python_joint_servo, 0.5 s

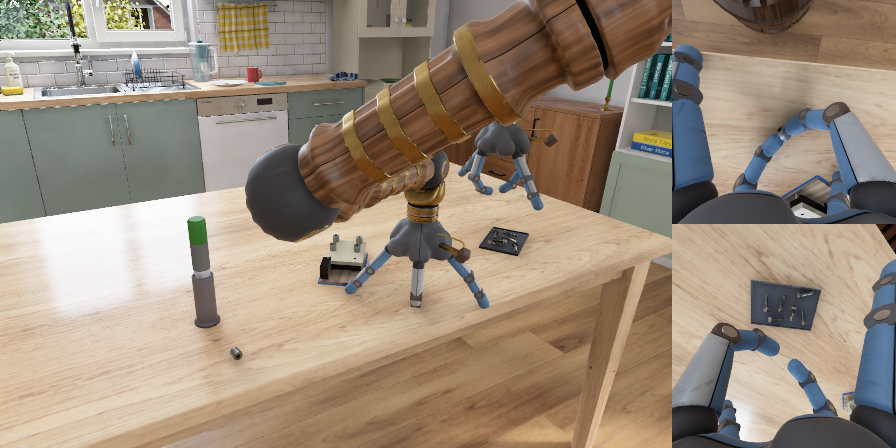R joints 64 96 -121 113 83 -59 -18, 570 -390 129, 0 0 -100, 38 92 0, 24, tips 0 -22 163, 144 0 159, 0 22 163, -144 0 160. L joints 30 57 -106 104 54 -84 25, 522 -6 1, 0 0 -100, -56 83 0, 12, tips 0 15 163, 133 0 167, 0 -16 162, -137 0 165. Torso joints 384. Base. Camera 19 726 524, 66 -65 -38, -70 -71 0
right.servo_j([1.124, 1.680, -2.108, 1.981, 1.448, -1.034, -0.318])
right.gripper.move(0.024)
right.move_thumb(0.000, -0.022, 0.163)
right.move_index(0.144, 0.000, 0.159)
right.move_middle(0.000, 0.022, 0.163)
right.move_ring(-0.144, 0.000, 0.160)
left.servo_j([0.529, 0.997, -1.857, 1.821, 0.941, -1.474, 0.437])
left.gripper.move(0.012)
left.move_thumb(0.000, 0.015, 0.163)
left.move_index(0.133, 0.000, 0.167)
left.move_middle(0.000, -0.016, 0.162)
left.move_ring(-0.137, 0.000, 0.165)
torso.move(0.384)
base.move(0.000, 0.000, 0.000)

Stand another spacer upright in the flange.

right.servo_j([1.125, 1.681, -2.108, 1.982, 1.449, -1.035, -0.317])
right.gripper.move(0.023)
right.move_thumb(0.000, -0.021, 0.163)
right.move_index(0.146, 0.000, 0.158)
right.move_ring(-0.146, 0.000, 0.157)
left.servo_j([0.531, 1.028, -1.860, 1.845, 0.967, -1.476, 0.410])
left.gripper.move(0.000)
left.move_thumb(0.000, 0.013, 0.161)
left.move_index(0.125, 0.000, 0.172)
left.move_middle(0.000, -0.012, 0.160)
left.move_ring(-0.132, 0.000, 0.169)
